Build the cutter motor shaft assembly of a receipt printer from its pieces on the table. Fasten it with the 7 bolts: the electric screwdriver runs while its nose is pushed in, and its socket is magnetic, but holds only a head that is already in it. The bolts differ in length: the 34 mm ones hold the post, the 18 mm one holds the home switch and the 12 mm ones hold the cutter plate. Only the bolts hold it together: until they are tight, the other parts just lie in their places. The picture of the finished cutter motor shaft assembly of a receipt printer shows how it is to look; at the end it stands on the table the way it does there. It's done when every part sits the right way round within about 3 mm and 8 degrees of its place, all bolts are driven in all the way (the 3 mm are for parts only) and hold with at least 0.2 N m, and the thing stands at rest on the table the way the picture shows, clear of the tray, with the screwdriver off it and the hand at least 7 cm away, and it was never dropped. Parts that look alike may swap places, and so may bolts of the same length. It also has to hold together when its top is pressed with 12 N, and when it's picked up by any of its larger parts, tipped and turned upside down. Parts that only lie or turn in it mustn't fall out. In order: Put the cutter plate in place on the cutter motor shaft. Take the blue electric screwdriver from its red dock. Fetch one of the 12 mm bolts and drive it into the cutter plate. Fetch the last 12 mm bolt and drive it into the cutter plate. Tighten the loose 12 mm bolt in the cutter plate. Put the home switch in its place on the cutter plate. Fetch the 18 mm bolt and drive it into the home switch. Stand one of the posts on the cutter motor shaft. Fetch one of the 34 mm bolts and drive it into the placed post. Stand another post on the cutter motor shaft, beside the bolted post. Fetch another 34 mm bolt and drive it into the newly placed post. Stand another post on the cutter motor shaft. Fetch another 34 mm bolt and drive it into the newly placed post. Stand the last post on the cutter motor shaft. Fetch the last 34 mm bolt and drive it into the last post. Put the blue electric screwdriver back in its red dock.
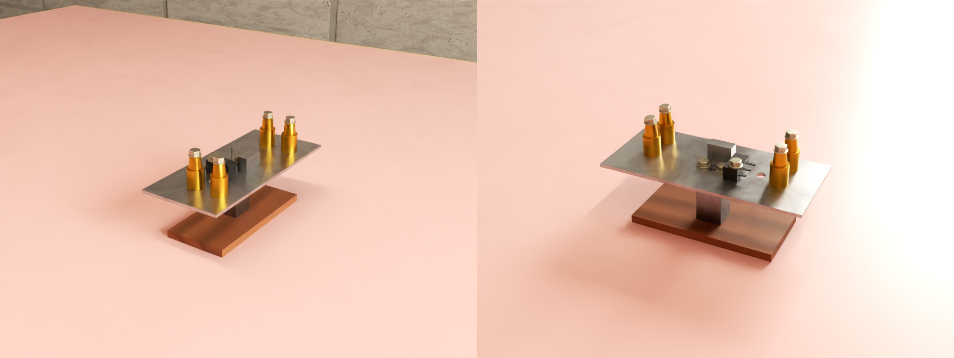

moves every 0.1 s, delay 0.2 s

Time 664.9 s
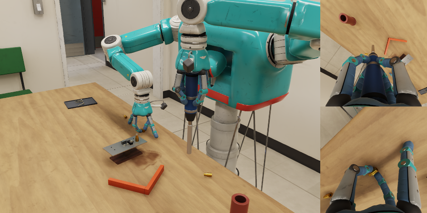C522 R479636518500600500428501431009t500489621i583500619m500511621r417500618e446563579 L516563418500600500416500446023t500517622i519500622m500481622r482500623e584517395

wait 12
R500497500
R500490500
R501483500
R501477500
R501475501
R501480501
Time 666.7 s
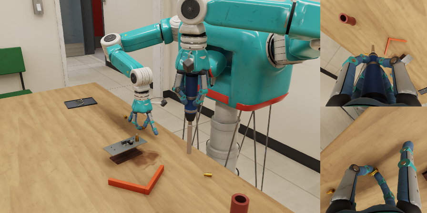C522 R479631518501600500428500431009t500489621i583500619m500511621r418500619e445561579 L516563418500600500416500446023t500517622i519500622m500481622r482500623e584517395

R500488501e498491499
R500494500
hold
hold
hold
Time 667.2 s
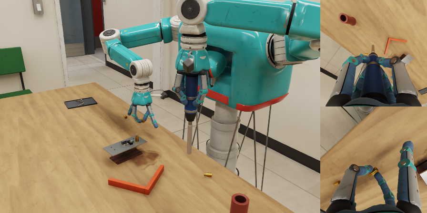C522 R479625518500600500428500431009t500489621i583500619m500511621r418500619e444556579 L516563418500600500416500446023t500517622i519500622m500481622r482500623e584517395

hold
B500500504
R501498497500499500500 L506497499500499500500 B500500516
R503498490500497500500 L516497495500497500500 B500500534
R506498482500495500500 L526498490500494500500 B500501549
R508498480500494500500 L528498490500494500500e529496501 B500503557
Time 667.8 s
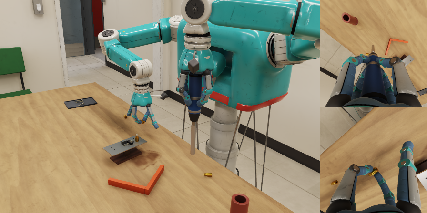C522 R479625514501600500431501428009t500489621i583500619m500511621r418500619e443556577 L520563417501600500418501443023t500517622i519500622m500481622r482500623e587517396

R507499483500495500500 L523498492500495500500 B500504561
R506498490500497500500 L515497496500497500500 B500506557
L505497498 B500509546
R500499504499502500500 L492498499500503500500 B500511531
R495499511499505500500 L481498500500505499500 B500512514
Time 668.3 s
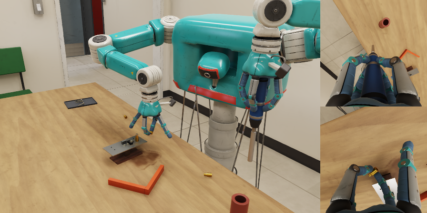C522 R489624490500600501454501411009t500489621i583500619m500511621r418500619e439557543 L556563409500600500438500421023t500517622i519500622m500481622r482500623e626516407

R493499515500506500500 L476497502500506499500
R495498514500505500500 L480496502500505500500
R497498509500503500500 L488497501499503501500
R499498504500502500500 L494498500
R500498502 L498497501500501500500
